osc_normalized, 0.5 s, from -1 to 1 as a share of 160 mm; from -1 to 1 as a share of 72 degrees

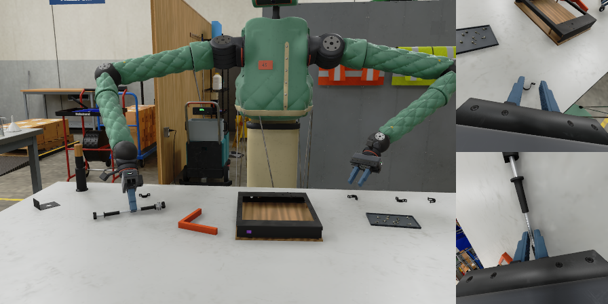R 710 -486 20, 50 28 -82, -73 -38 -57, 11. L 463 310 62, 57 -52 -64, -67 -74 0, 31. Camera 1870 -38 475, -97 -10 -21, -10 99 0

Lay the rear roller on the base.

[-0.001, 0.003, -0.002, 0.002, 0.000, -0.001, 1.00, 0.000, 0.000, 0.000, 0.000, 0.000, 0.000, 0.43]
